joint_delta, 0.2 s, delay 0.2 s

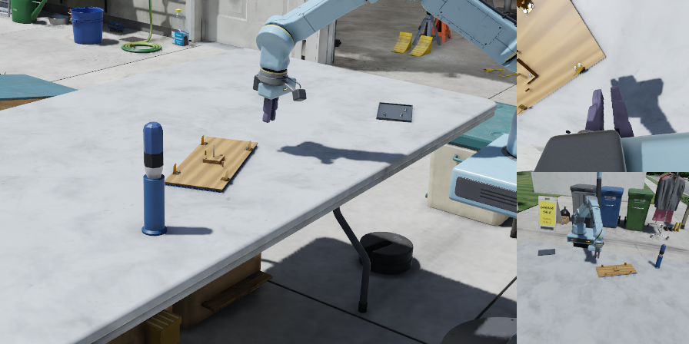R joints -36 51 -10 76 -8 57 9, 611 317 85, 9 0 -100, 2 -100 0, 11. Torso joints 460. Base. Camera -450 1835 680, 54 -76 -37, -80 -59 4

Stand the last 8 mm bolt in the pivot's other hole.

R594482517534508616433500
